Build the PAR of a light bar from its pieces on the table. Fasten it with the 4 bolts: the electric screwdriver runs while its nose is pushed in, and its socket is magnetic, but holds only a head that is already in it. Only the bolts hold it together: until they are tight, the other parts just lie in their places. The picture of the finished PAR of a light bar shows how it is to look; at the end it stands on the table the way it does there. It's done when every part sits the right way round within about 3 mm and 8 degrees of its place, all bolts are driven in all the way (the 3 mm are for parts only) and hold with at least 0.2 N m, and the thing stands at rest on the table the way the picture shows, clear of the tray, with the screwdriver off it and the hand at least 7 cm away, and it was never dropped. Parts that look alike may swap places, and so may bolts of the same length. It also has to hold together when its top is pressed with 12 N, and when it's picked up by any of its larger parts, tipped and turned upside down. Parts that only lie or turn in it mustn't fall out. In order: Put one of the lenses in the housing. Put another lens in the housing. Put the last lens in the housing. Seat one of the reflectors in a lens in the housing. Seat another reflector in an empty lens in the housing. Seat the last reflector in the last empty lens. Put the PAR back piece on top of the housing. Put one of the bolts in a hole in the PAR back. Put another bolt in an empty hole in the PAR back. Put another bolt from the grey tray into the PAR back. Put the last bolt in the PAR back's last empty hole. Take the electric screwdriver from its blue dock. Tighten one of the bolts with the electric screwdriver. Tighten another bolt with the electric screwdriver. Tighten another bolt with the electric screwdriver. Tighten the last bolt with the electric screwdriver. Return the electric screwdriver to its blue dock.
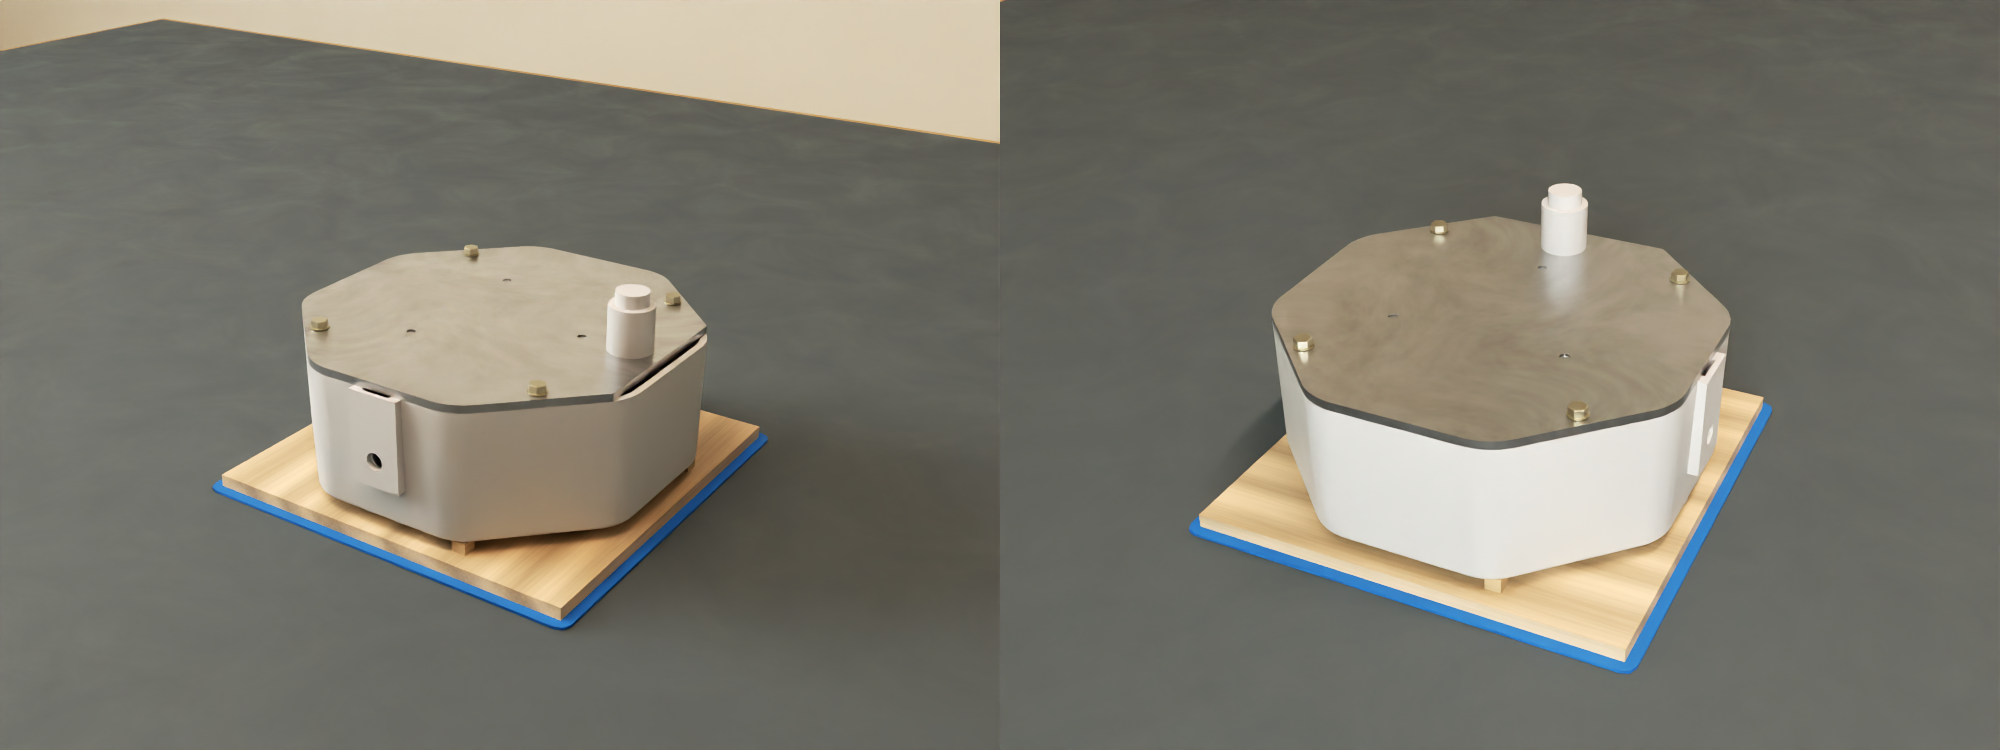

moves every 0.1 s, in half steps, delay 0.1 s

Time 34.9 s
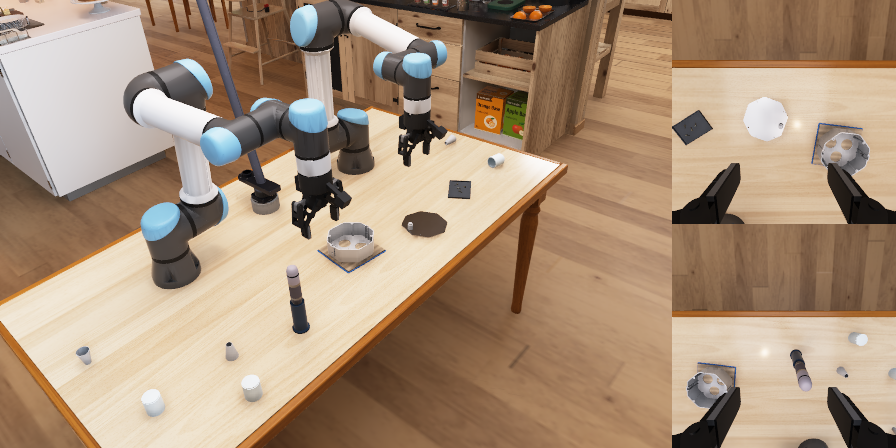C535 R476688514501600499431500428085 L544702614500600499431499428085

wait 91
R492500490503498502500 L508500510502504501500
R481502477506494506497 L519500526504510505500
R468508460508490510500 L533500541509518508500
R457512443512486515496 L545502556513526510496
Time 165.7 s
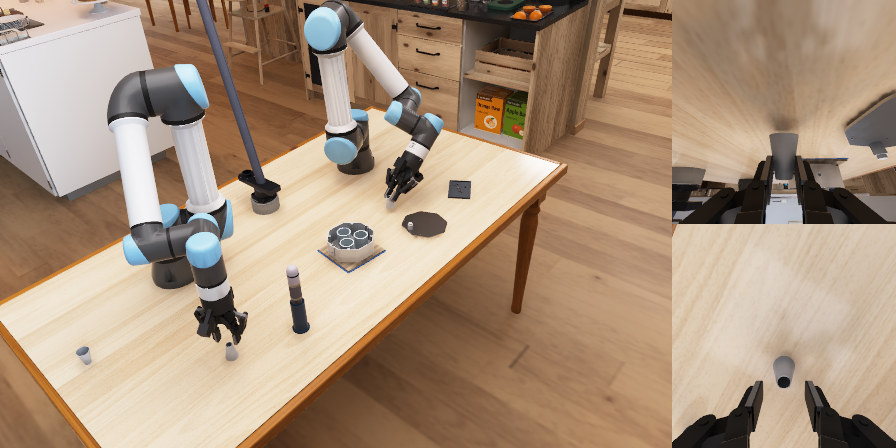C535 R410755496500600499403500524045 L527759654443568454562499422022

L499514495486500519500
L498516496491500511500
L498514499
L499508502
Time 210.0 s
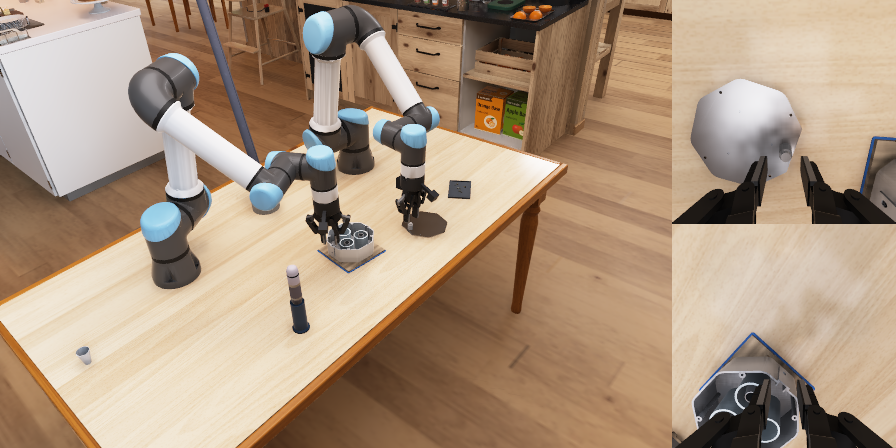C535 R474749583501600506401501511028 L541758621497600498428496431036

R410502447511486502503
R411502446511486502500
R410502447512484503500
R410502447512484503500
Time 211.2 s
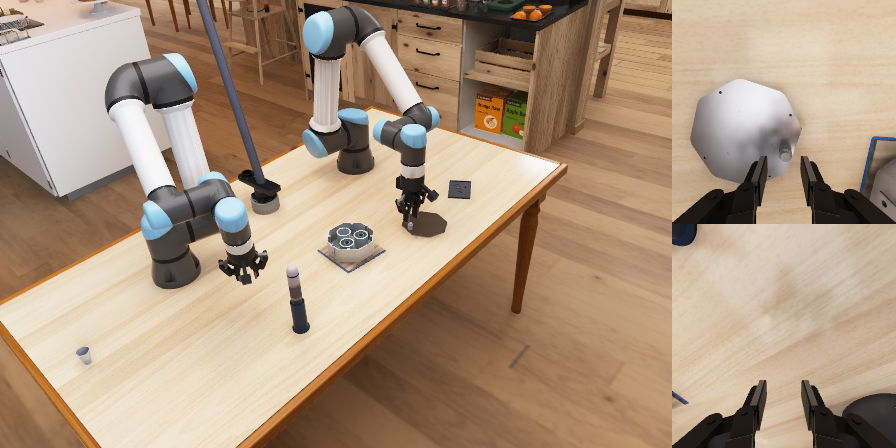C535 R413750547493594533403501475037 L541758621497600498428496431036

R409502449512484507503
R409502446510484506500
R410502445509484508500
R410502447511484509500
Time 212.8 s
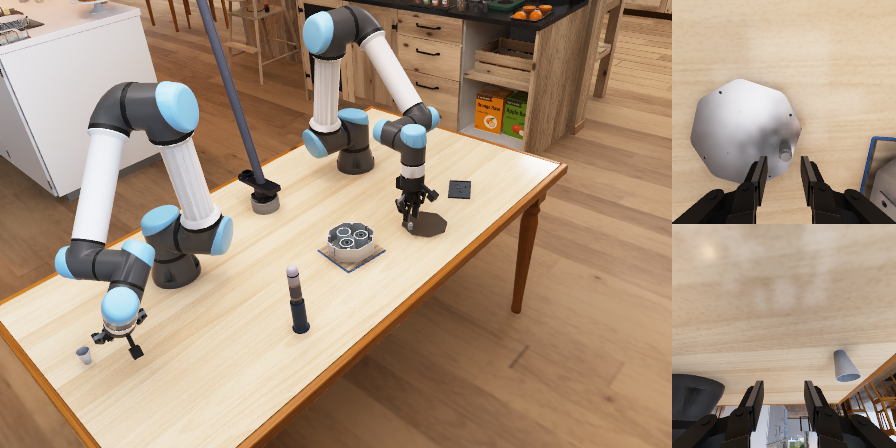C535 R337753502459576550423500436043 L541758621497600498428496431036

R429516459506486509500
R445512467505488508500
R467508477503492507500
R484504488
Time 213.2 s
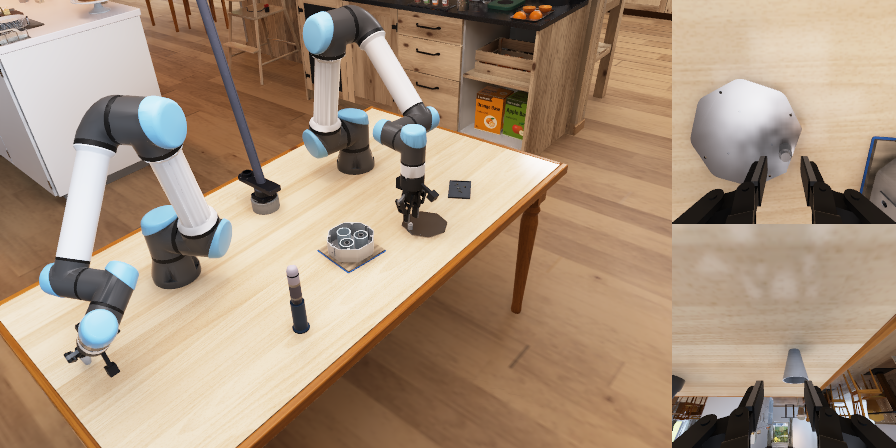C535 R320756493450571549430501428043 L541758621497600498428496431036

hold
hold
hold
hold
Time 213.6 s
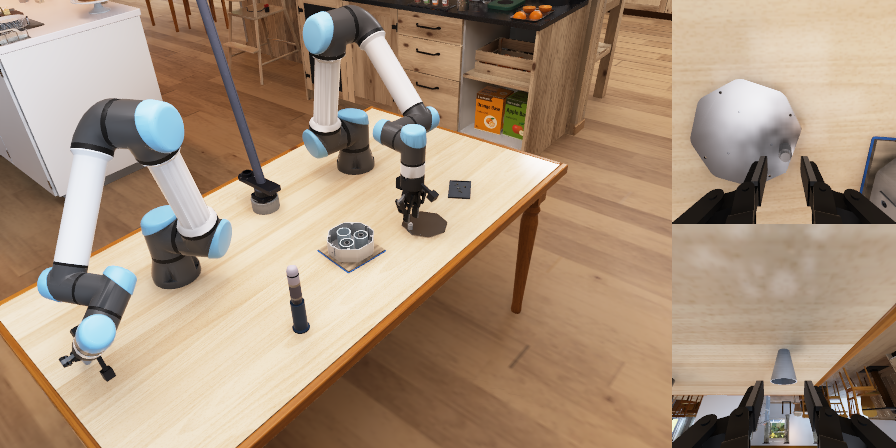C535 R319756492449571549431500428043 L541758621497600498428496431036

hold
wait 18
R495508504
R492520509
R488530512
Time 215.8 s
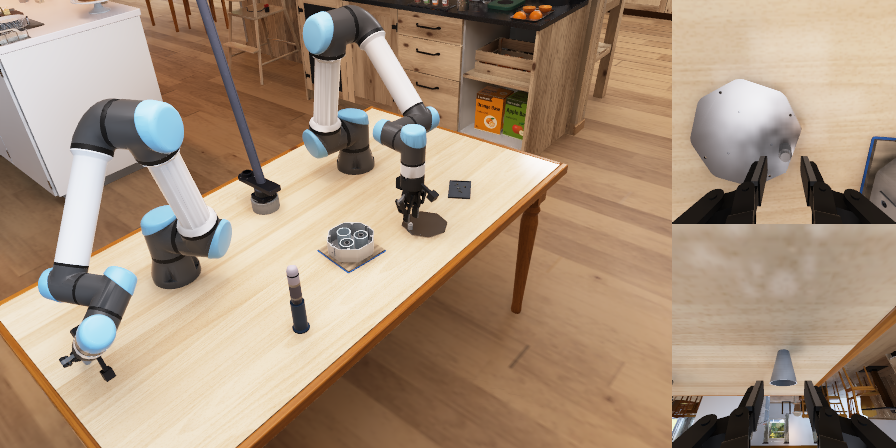C535 R318758493449571549431500428043 L541758621497600498428496431036

R486532515
R487530513498500499500
R489522510
R494514506
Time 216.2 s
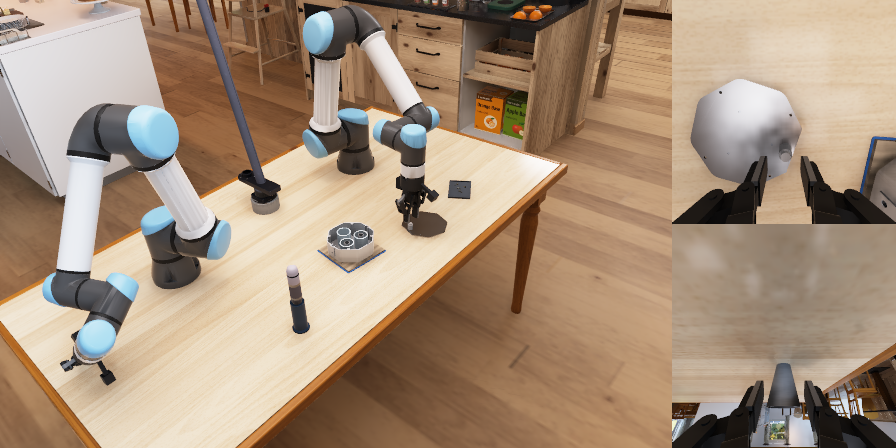C535 R316764496449571549431500428043 L541758621497600498428496431036

R499504502499498502476
hold
R500500500500500500500
R500500500
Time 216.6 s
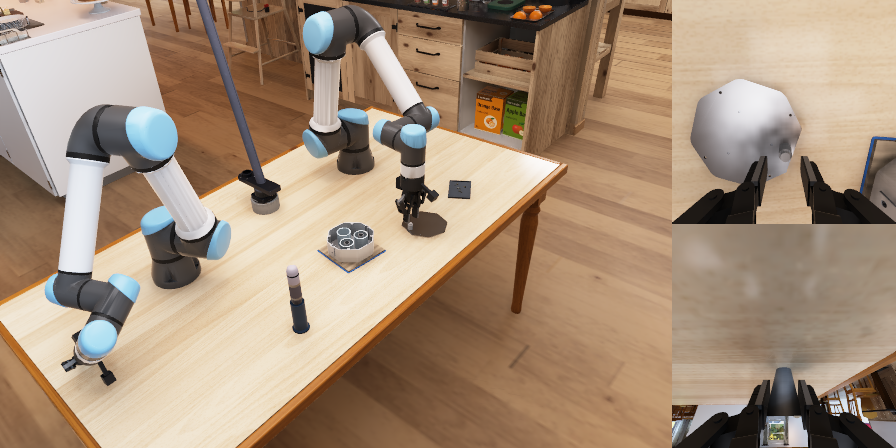C535 R315765496449571548431499428030 L541758621497600498428496431036

hold
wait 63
R507488504498500499500
R515474509498500496500
R540464520492500490500
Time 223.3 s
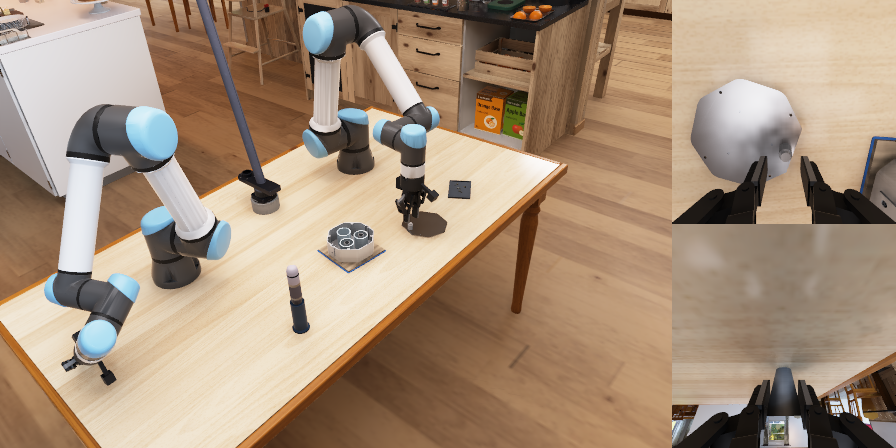C535 R316763497449572548431499428030 L541758621497600498428496431036

R565464532486500484500
R584470539483500482500
R591478544484502481500
R592484545482502480500
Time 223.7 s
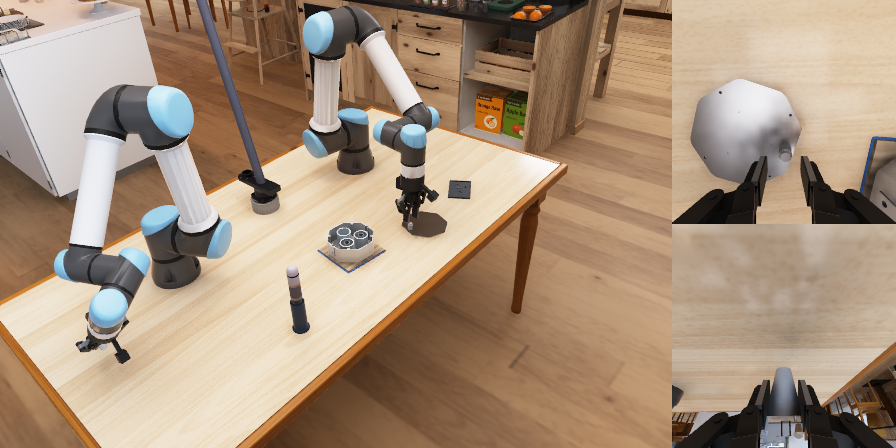C535 R329757503456580540432499427030 L541758621497600498428496431036

R592488542482502480500
R594490541482500480500
R595492544482500480500
R597496545483502478500
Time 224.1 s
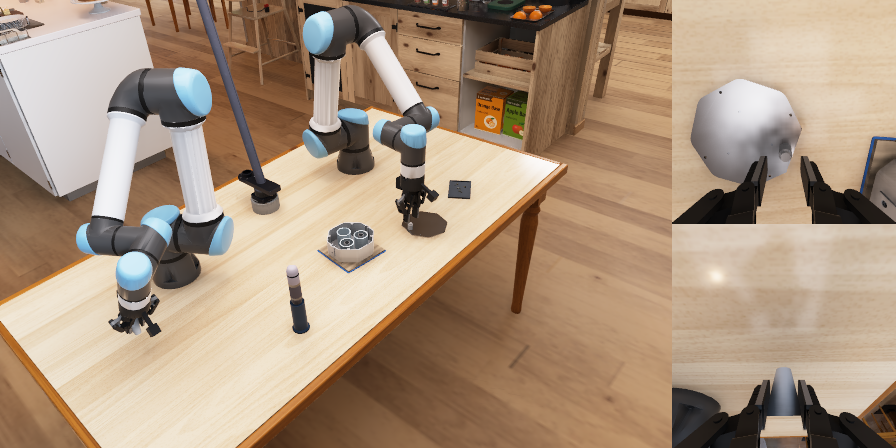C535 R349754512468590528431498427030 L541758621497600498428496431036

R597498545483502478500
R597498545482500480500
R595498544482500480500
R598498543481500477500
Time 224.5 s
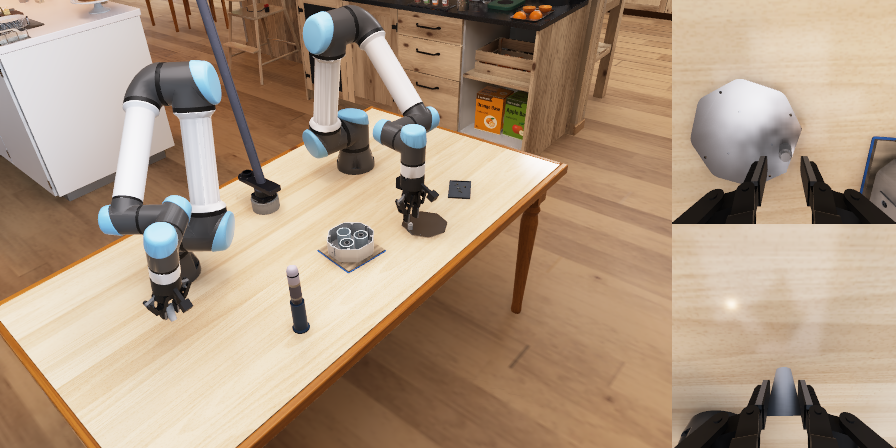C535 R373753524483598514431498428030 L541758621497600498428496431036

R598498543481500477500
R598498546483500478500
R597500548483500478500
R596502547483500478500
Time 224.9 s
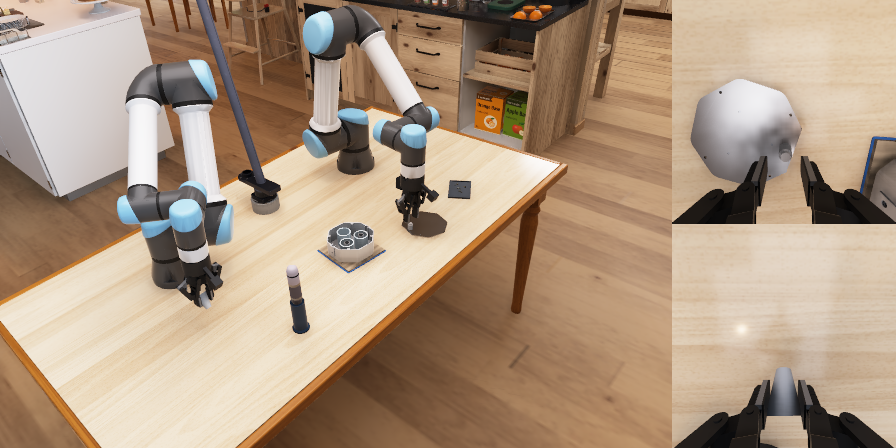C535 R394753534498600500431498428030 L541758621497600498428496431036

R595504544481500477500
R593506543481500477500
R595508544482500480500
R598510543482500480500
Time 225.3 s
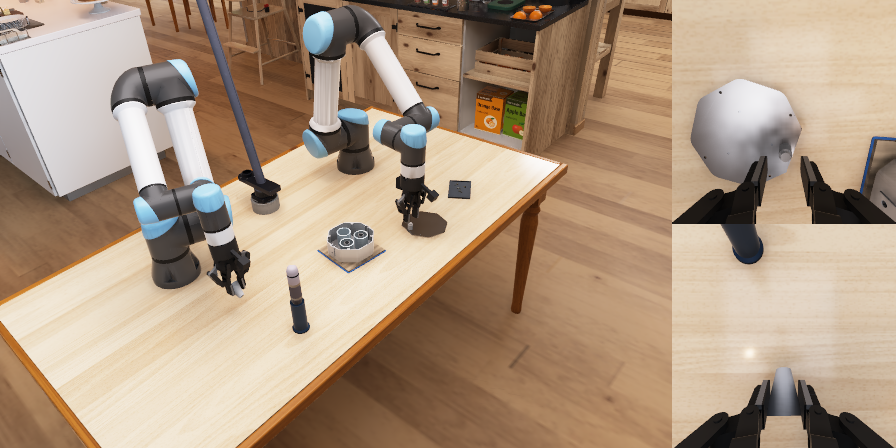C535 R415754544513598486431498428030 L541758621497600498428496431036

R599514544481500477500
R597518545481500477500
R594520546481498477500
R592526545481498477500
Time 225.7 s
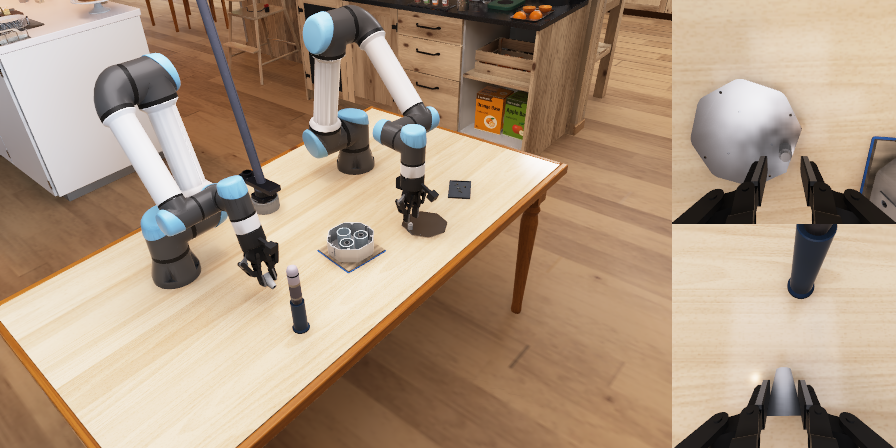C535 R436757554526593473430499428030 L541758621497600498428496431036

R589532543483500478500
R572536535485500482500
R552536527488498485500
R528528515
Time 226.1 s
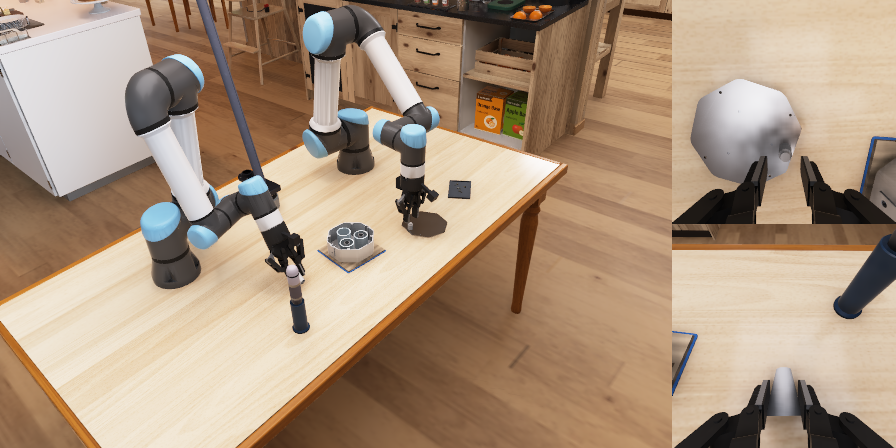C535 R453763563538584462430499428030 L541758621497600498428496431036

R510520504
R501512498
R498506499501500498514
hold
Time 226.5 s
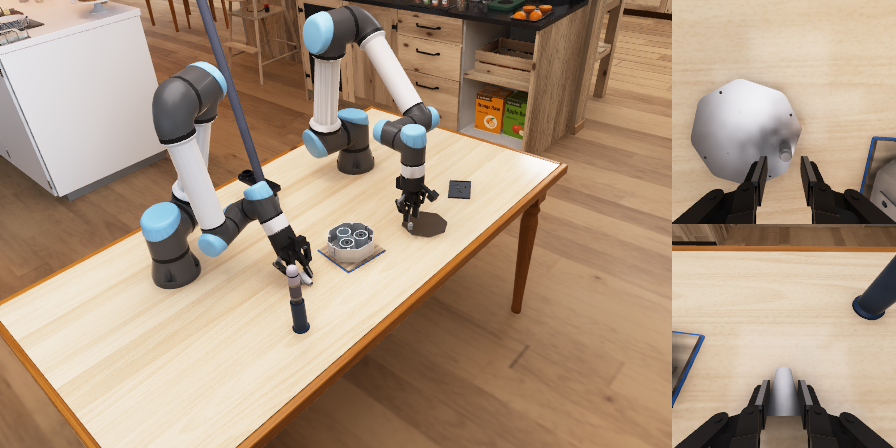C535 R455766564540583461431500428030 L541758621497600498428496431036

hold
hold
hold
R503500499504500505500
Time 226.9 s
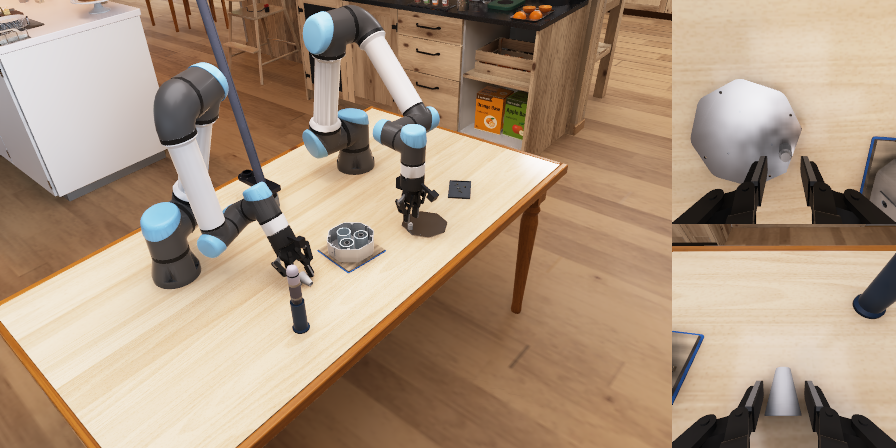C535 R455767564541583461431500428044 L541758621497600498428496431036

R504500498510500511500
R503500495516500519500
R503500495522500525500
R502498497527500526500
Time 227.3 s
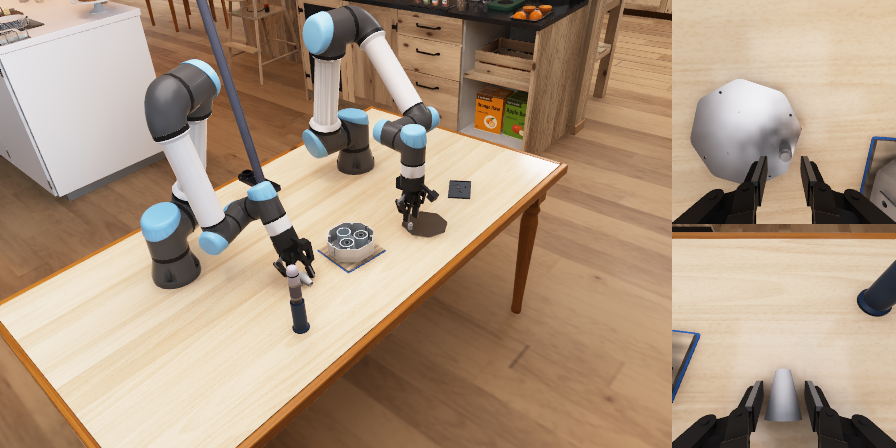C535 R456767563534588467431500428044 L541758621497600498428496431036

R504496498528500527500
R504496498527500528500
R505498496525500527500
R505498496525500527500
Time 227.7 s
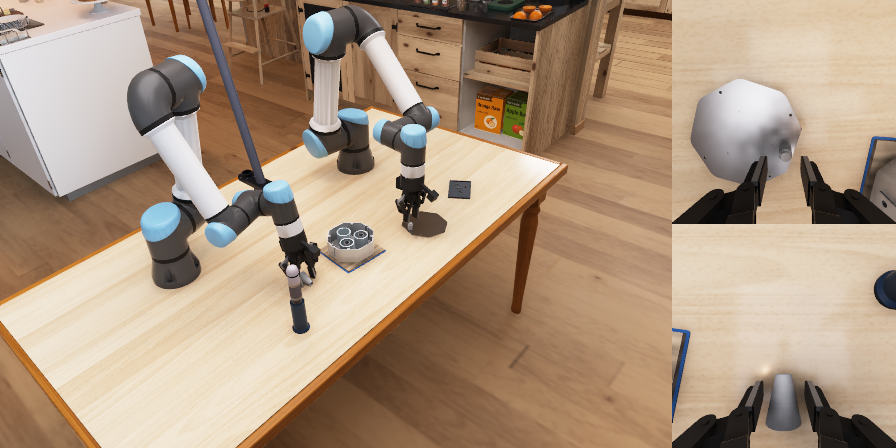C535 R457767562513598488431500428044 L541758621497600498428496431036

R503498495527500528500
R503498495527500528500
R505498496527500526500
R503498495527500526500
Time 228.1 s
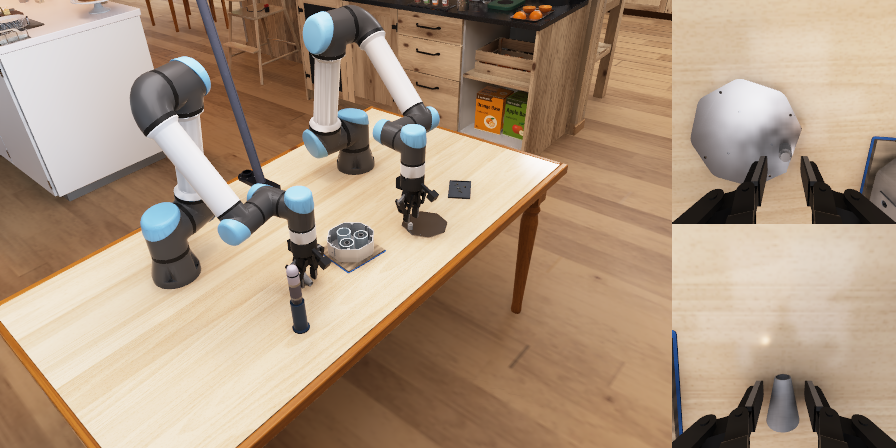C535 R458767561494600505431500428044 L541758621497600498428496431036

R503498495525500527500
R505498496525500527500
R505496496525500527500
R504498493527500528500
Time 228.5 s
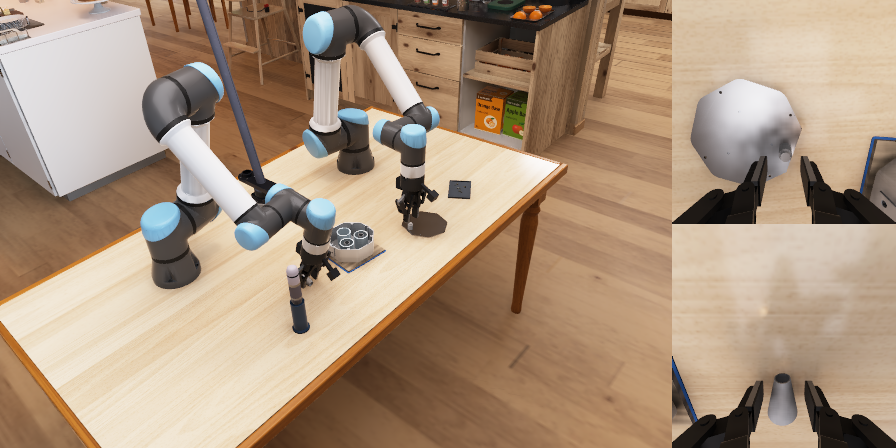C535 R459766560475594523431500427044 L541758621497600498428496431036

R506498494527500528500
R505500496525500527500
R506500494525500527500
R506498494527500526500
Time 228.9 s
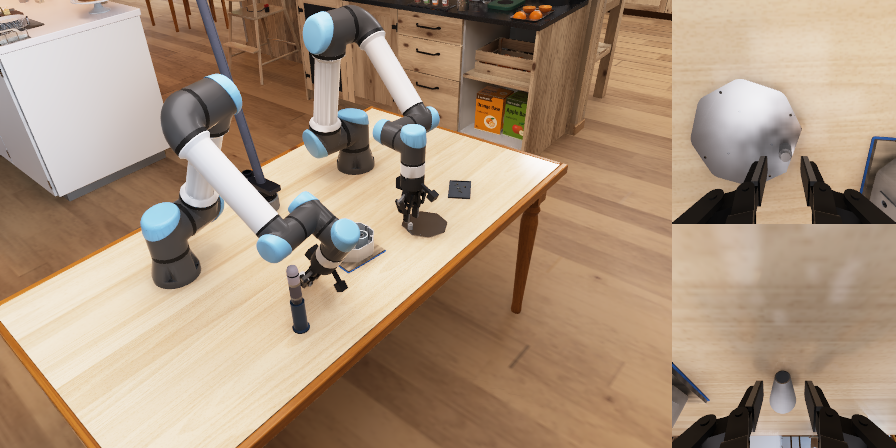C535 R460765559457581540431499427044 L541758621497600498428496431036

R505498496527500526500
R503498495521500522500
R502500497517500518500
R501500498510500511500
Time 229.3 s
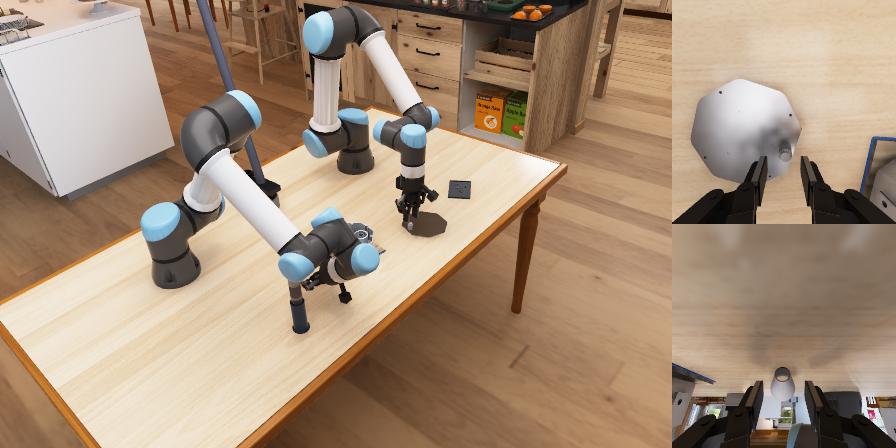C535 R461764558444563553431500427044 L541758621497600498428496431036

R500502500
hold
hold
hold
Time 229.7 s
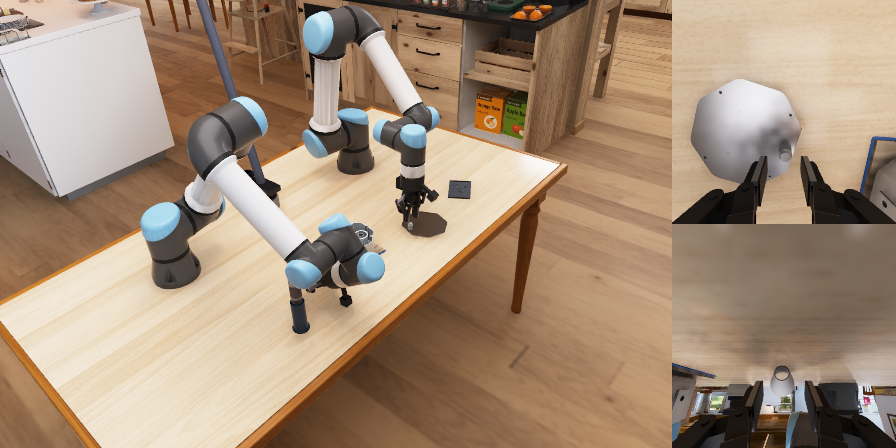C535 R461764558441558556431500427044 L541758621497600498428496431036

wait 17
R498504503
R495510509
R493512512
R491512511
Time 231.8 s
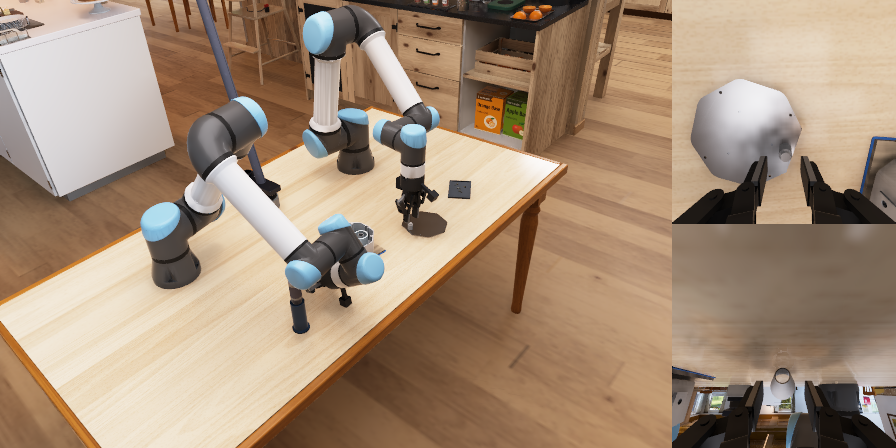C535 R460766559441558556431500427044 L541758621497600498428496431036

R493508507
R498504503500500500473
hold
hold
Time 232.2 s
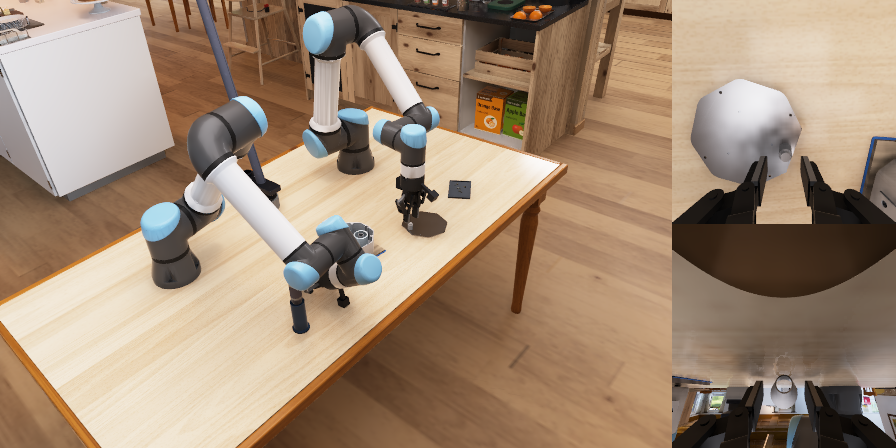C535 R459767560441558556431500427025 L541758621497600498428496431036

hold
hold
R500500500500500500494
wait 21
R500498500
R500488500498500496500
R500478500494502494500
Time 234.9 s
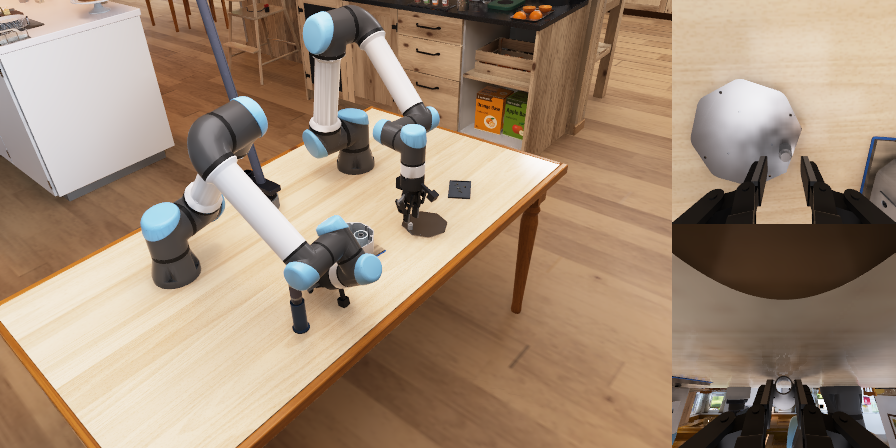C535 R459767560441558556431500427022 L541758621497600498428496431036

R500478500487506487500
R500486500479508480500
R503488499475510475500
R502490501473512474500
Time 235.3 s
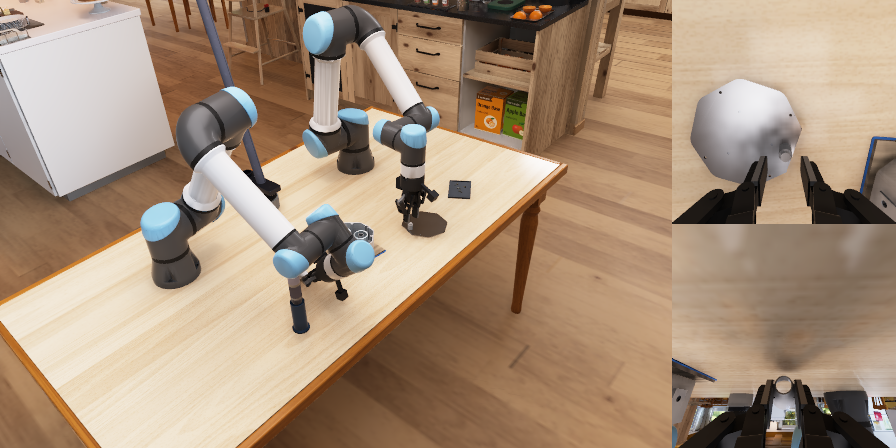C535 R459763560451570551428500431022 L541758621497600498428496431036

R500490500473512474500
R500490500472510476500
R499490502470510477500
R501490503470510477500
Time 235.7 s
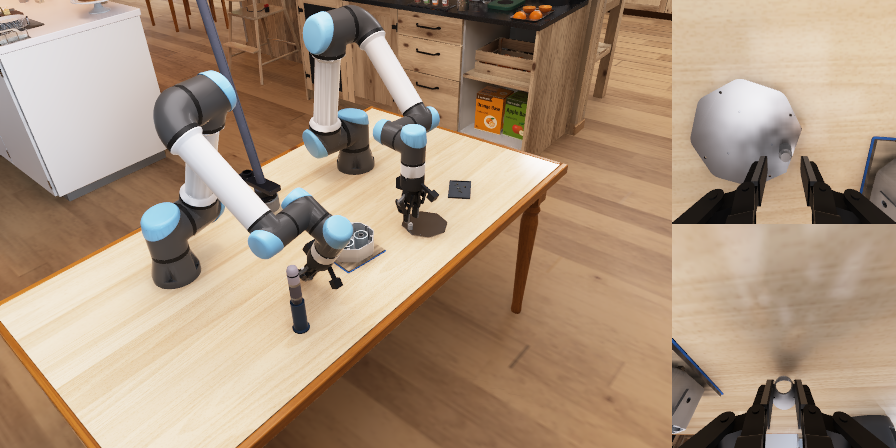C535 R459761560467585541423500436022 L541758621497600498428496431036

R498490503471510478500
R498490503471510478500
R498490503470512480500
R497492505470512480500
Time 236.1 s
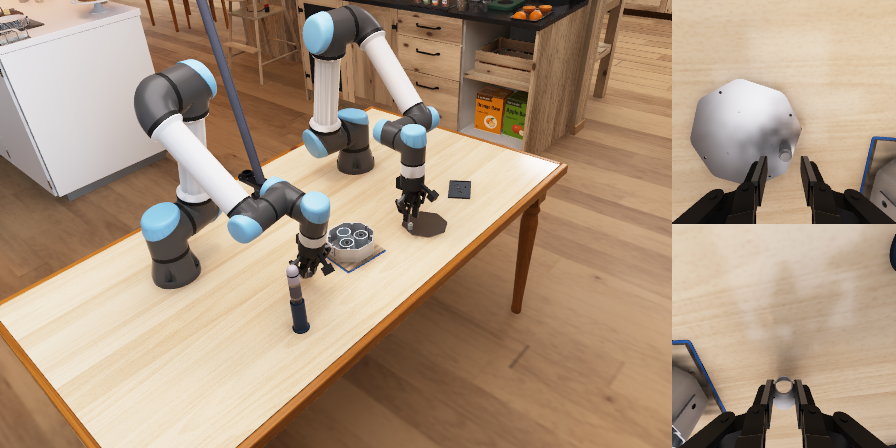C535 R459759561487597520417501444022 L541758621497600498428496431036

R496494507469510481500
R494494506468510480500
R494494506468510483500
R494496506468510483500
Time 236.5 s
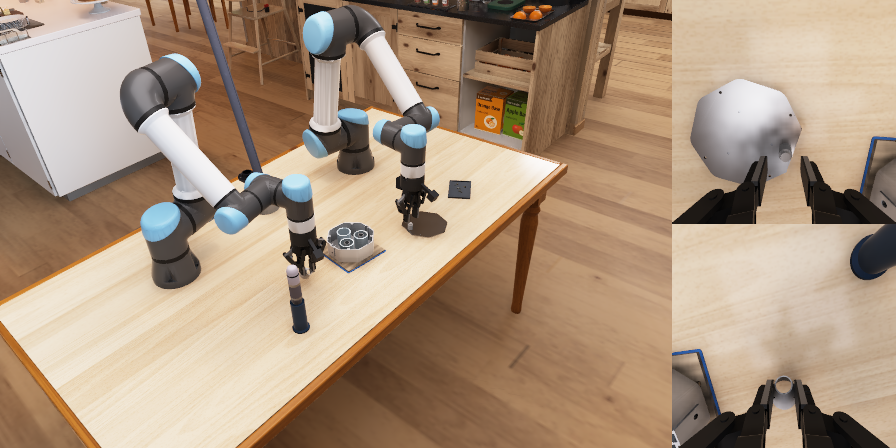C535 R458757562503600497413501451022 L541758621497600498428496431036

R494498506468510483500
R494502506467512485500
R494504506467512485500
R494506506467510485500
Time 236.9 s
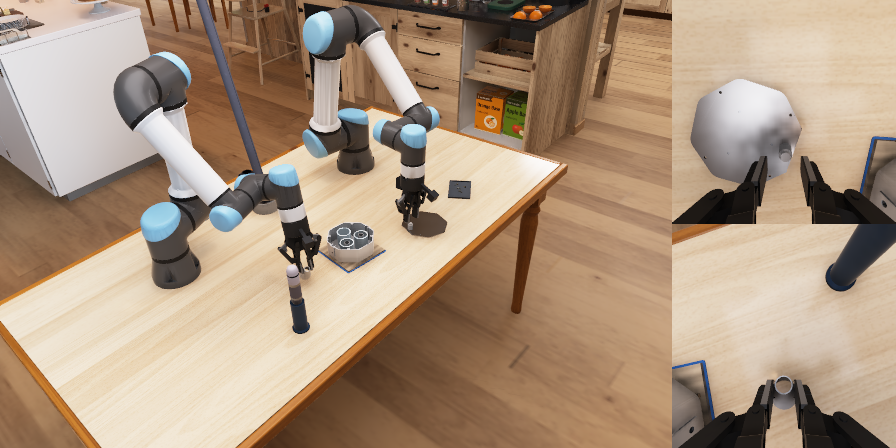C535 R457757563512596476410501457022 L541758621497600498428496431036

R495508504466510486500
R496510502465512488500
R496512502465512488500
R497512501467510489500
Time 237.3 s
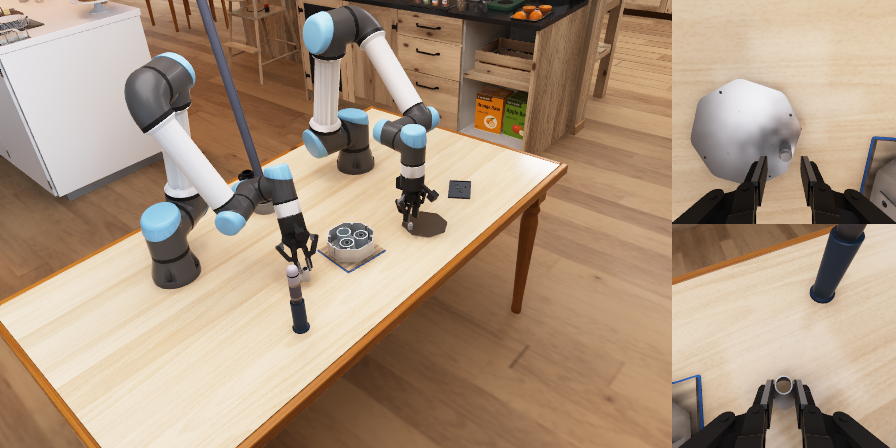C535 R456758564519586452406502465022 L541758621497600498428496431036

R497514501470508491500
R500516500474508493500
R501516498482506496500
R501516498
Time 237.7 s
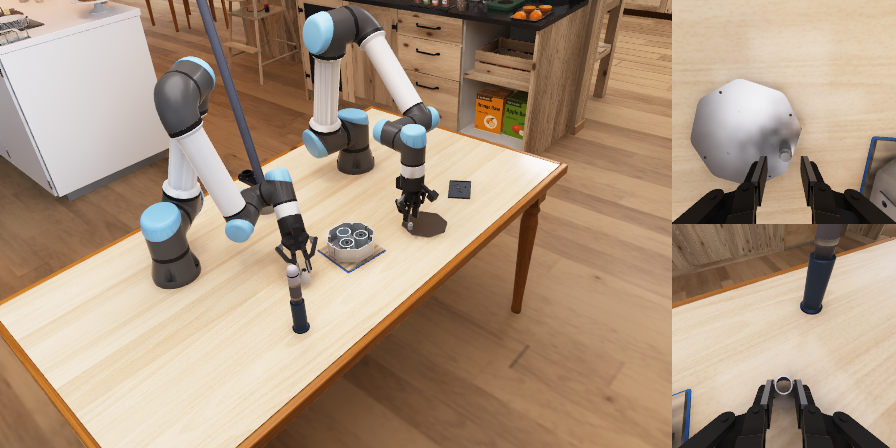C535 R455760565522571433404502471022 L541758621497600498428496431036

R500512500
R502506501500500500522
hold
hold
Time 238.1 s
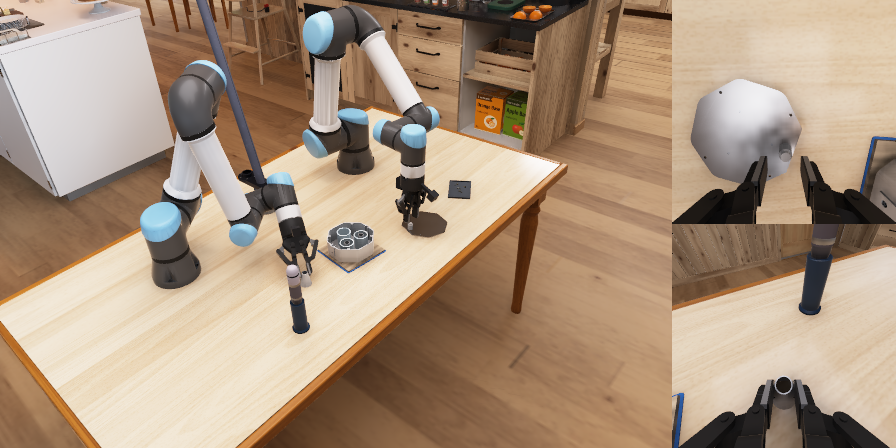C535 R456763565521569430404502473042 L541758621497600498428496431036

hold
hold
R499498497506500501500
R499496497514502504500
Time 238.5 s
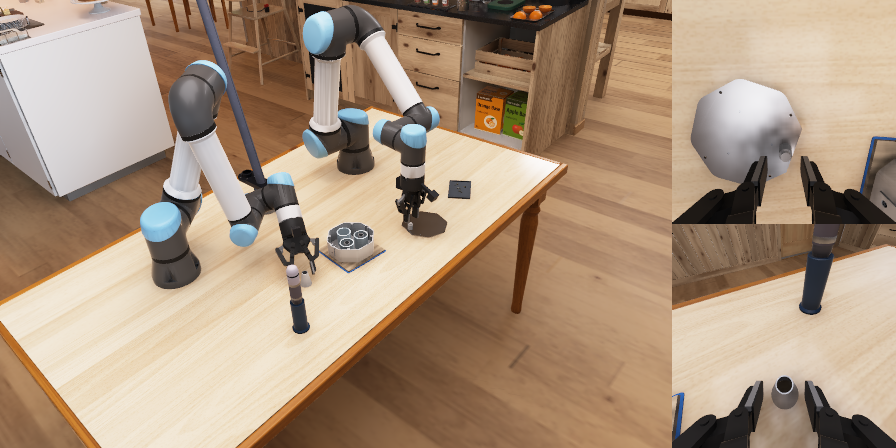C535 R456763565521569431404502472044 L541758621497600498428496431036

R501492498524504507500
R502490497530506509500
R502488497534508509500
R501486498535508508500
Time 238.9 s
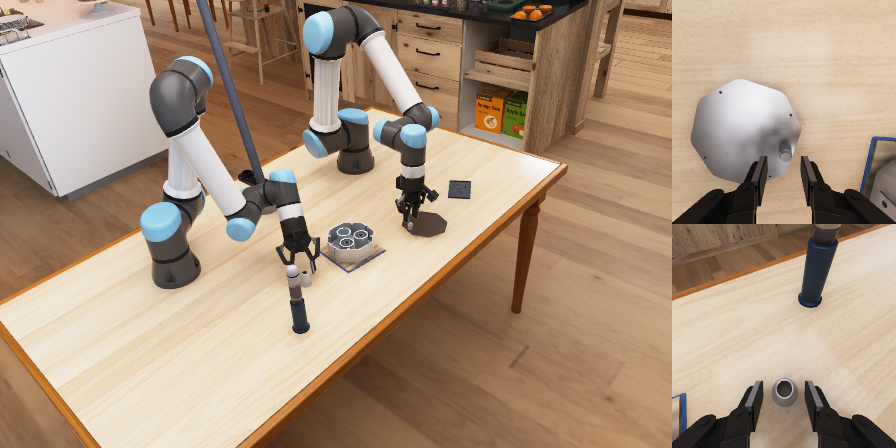C535 R456762564516579441403501475044 L541758621497600498428496431036

R498488499535506508500
R501488498535506508500
R501488498535508508500
R500488496535508508500
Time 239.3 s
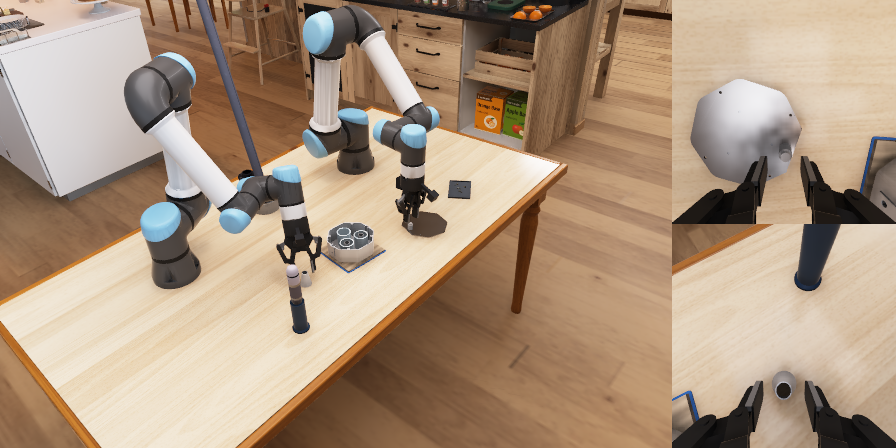C535 R456759563507594466402501482044 L541758621497600498428496431036

R500488496536508506500
R502488497535508505500
R502488497530506504500
R501490498521504504500
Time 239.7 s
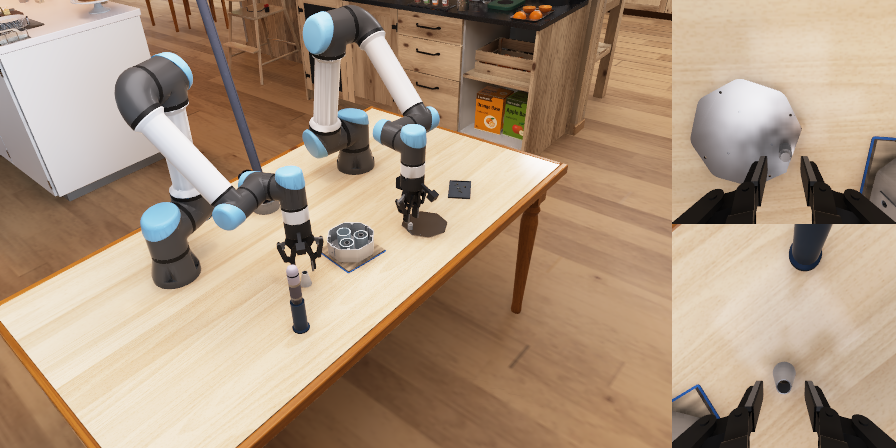C535 R456757563502599489401501487044 L541758621497600498428496431036

R500494500512502503500
hold
hold
hold
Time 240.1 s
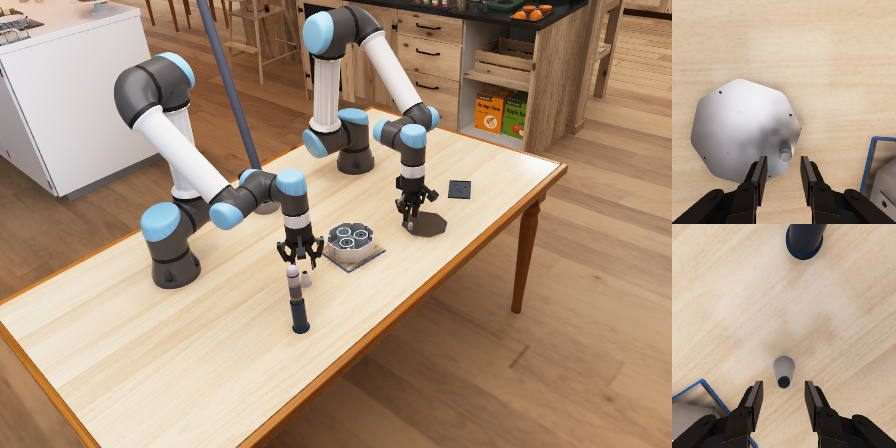C535 R456755562500600499401500489044 L541758621497600498428496431036

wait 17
R500504500501500498486
R500516500
R498524499
R498516499
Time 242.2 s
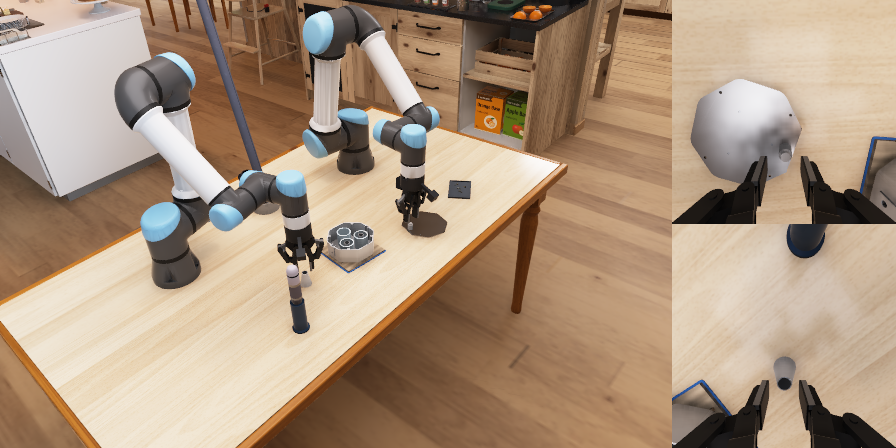C535 R456757562501600500401501489030 L541758621497600498428496431036

R500504500500500500482
hold
hold
hold
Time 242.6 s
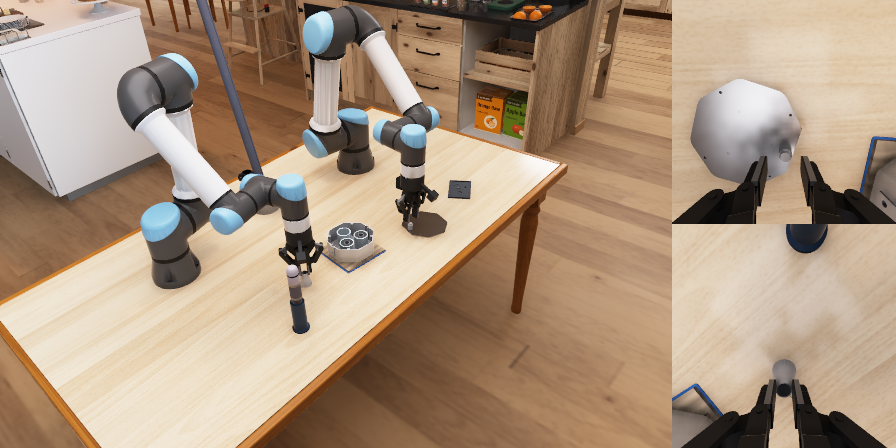C535 R456759562501600500401501489017 L541758621497600498428496431036

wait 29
R500490500
R502472501
R508452510
R518436528
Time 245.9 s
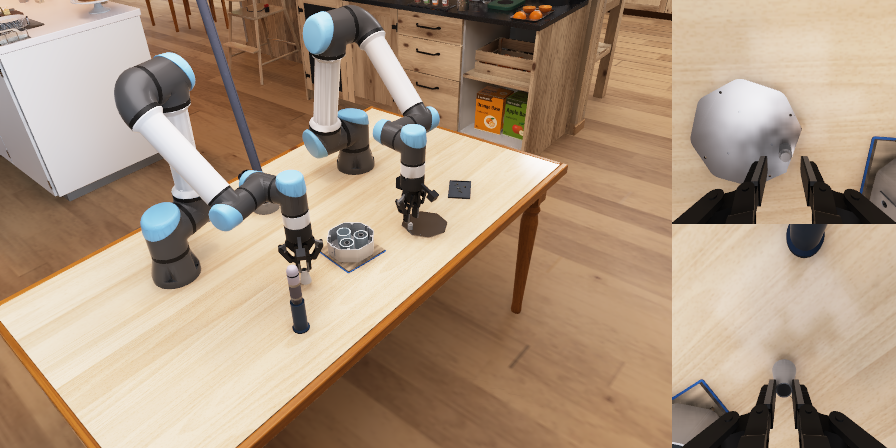C535 R456755563501600500401501489017 L541758621497600498428496431036

R532436548
R546450566500498500500
R554466577502496501500
R556474581
